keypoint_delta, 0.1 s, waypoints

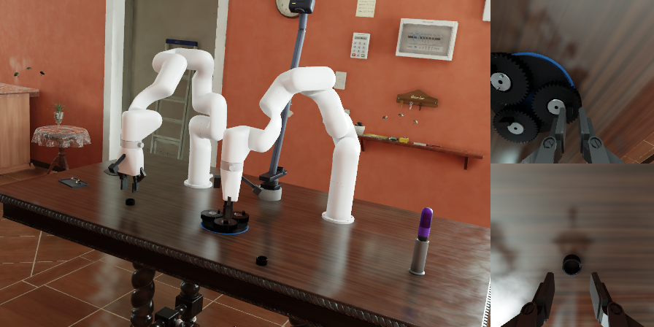R -392 571 1886, 0 100 0, -88 0 48, 48. L -10 567 1665, -1 100 1, 3 1 -100, 17. Camera 649, 2 23 97, 100 -9 0

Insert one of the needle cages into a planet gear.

R499500500502499500502500500 L554477395485501470516500529
